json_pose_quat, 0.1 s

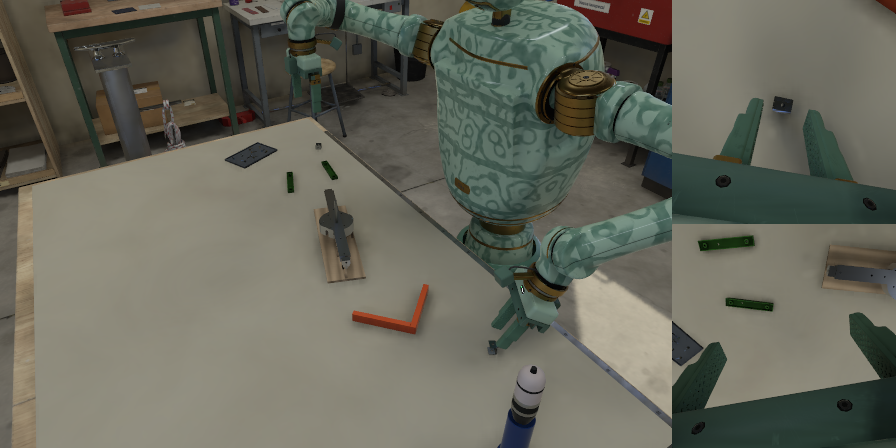R 435 -299 284, 0 0 -100, 0 100 0, 110. L 370 402 51, 35 -21 -91, -50 -87 1, 37. Base. Camera 910 883 779, -34 -75 -57, -89 44 -5
{"right": {"position": [0.435, -0.299, 0.284], "rotation": [0.001, 0.000, 1.000, -0.001], "gripper": 0.110}, "left": {"position": [0.370, 0.402, 0.051], "rotation": [0.058, 0.945, -0.253, 0.200], "gripper": 0.037}, "base": [0.000, 0.000, 0.000]}

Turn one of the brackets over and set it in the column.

{"right": {"position": [0.436, -0.299, 0.283], "rotation": [0.000, 0.000, 1.000, 0.000]}, "left": {"position": [0.381, 0.397, 0.055], "rotation": [0.020, 0.964, -0.258, 0.057], "gripper": 0.034}}
